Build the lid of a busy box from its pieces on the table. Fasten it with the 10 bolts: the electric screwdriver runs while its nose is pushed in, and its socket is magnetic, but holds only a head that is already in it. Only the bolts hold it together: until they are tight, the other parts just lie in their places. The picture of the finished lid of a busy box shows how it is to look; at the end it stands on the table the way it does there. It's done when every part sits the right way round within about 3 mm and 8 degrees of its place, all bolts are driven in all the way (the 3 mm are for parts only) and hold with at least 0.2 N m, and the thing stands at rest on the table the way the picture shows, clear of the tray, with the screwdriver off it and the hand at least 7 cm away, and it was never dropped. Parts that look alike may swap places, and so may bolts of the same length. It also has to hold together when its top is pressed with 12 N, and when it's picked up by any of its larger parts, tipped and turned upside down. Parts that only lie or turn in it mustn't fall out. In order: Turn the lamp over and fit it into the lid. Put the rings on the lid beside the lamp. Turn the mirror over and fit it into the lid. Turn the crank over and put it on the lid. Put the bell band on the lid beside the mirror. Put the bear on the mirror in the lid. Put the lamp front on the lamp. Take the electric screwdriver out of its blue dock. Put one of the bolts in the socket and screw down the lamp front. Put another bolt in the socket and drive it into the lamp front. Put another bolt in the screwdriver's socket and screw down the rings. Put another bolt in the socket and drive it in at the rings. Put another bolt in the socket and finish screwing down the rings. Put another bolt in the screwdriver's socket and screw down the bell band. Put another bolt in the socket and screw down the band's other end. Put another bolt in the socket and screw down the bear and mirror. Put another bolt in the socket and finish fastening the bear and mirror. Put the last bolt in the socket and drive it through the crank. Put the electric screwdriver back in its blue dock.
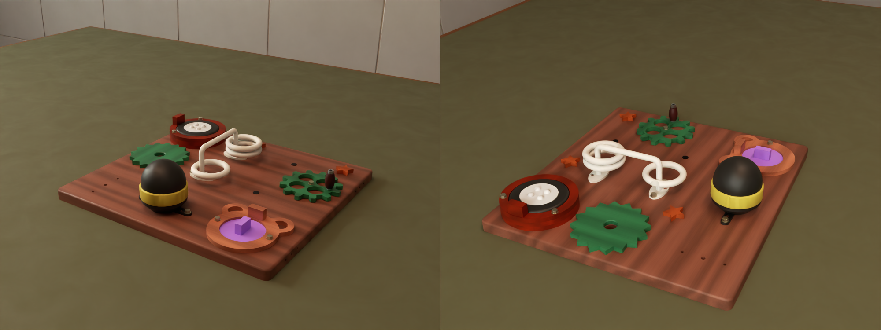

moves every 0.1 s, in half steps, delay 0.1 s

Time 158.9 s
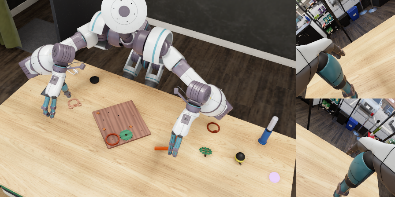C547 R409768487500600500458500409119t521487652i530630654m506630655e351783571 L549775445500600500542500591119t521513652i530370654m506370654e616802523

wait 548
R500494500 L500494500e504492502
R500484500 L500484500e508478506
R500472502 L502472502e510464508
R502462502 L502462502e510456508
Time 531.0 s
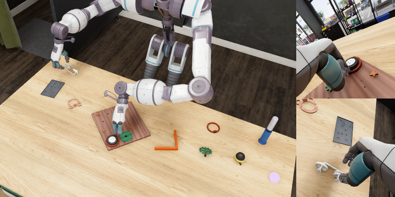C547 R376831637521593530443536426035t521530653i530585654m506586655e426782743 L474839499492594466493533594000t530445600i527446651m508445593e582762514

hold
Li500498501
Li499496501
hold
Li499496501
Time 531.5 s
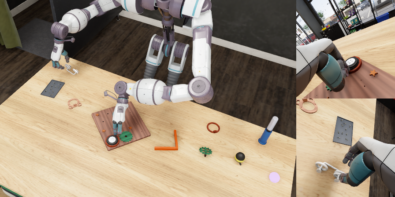C547 R376831637521593530443536426035t521530653i530585654m506586655e426782743 L474839500492594466493533594000t530446600i526441653m508445593e582762514

hold
hold
Li499496501
hold
hold
hold
hold
Li499495501
hold
hold
hold
Li499494502
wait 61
L498504496
L498510496
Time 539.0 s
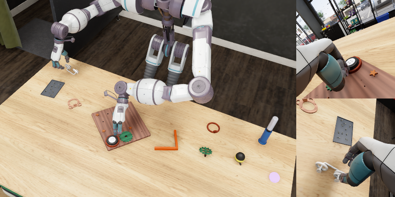C547 R376831637521593530443536426035t521531653i530585654m506586655e426782743 L474839500492594466493533594000t530445600i526441654m508445593e582762514

L498514496i499494501
L498520494
L498526494
L498528492i499493501
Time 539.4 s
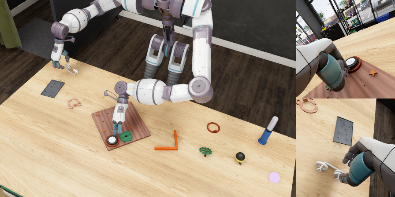C547 R376831637521593530443536426035t521530653i530585654m506586655e426781743 L474839500492594466493534594000t530446600i526440653m508445593e582763515

L498532492
hold
L498534490
hold
hold
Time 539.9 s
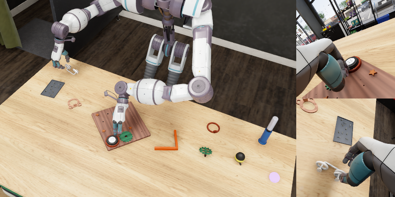C547 R376831637521593530443536426035t521530653i530585654m506586655e426782743 L474839500491593465493535593000t530446600i526440654m508445593e582764515

L498536490
hold
L498534490
hold
L498534488
hold
L496536488
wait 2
L496534488
hold
L496536488
Li499493502
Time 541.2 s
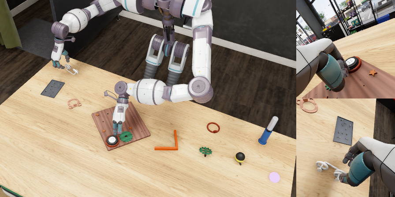C547 R376831637521593529443536426035t521530653i530585654m506586655e426782743 L474839500492593465493535593000t530446600i526440653m508445593e582764515

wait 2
Li499491503
hold
Li499492502
Li499493502e582810739
